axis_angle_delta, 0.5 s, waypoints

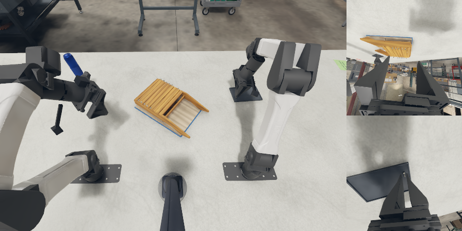R 427 -337 785, 3 18 -98, -10 98 17, 12. L 247 256 940, 45 -48 -75, 75 66 3, 70. Camera -90 -1 1392, 55 -1 -84, -2 -100 0

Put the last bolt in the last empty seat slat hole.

right position: -0.2 -0.2 -0.8; rotation: -0.32 0.95 -0.01 1.3; gripper: 0.0
left rotation: 0.59 -0.39 -0.71 0.1
